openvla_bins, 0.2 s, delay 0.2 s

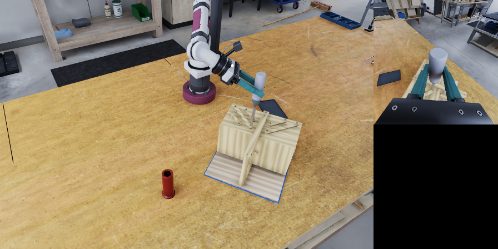R 243 -114 946, 85 48 22, -19 66 -73, 33. Camera 880, 1 -74 -67

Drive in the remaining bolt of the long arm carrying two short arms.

128 129 129 128 128 128 0
